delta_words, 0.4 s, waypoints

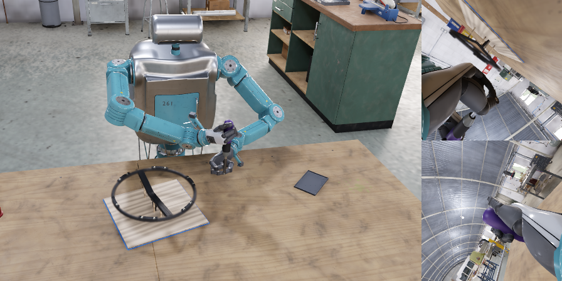R 150 765 1365, 89 -39 23, 23 -7 -97, 0, tips 67 95 78, 21 31 75, 5 28 63. L 101 963 1343, 24 -7 -97, 96 -12 25, 0, tips 18 -42 105, 19 -53 106, 6 -45 64. Base. Camera 1093, 3 52 85, 100 -5 0

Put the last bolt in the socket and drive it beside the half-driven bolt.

R up 12 tipaway 0t497500502i501500491m501505495 L down 2 tipaway 0t499498499i500501500m500500499 B500500500
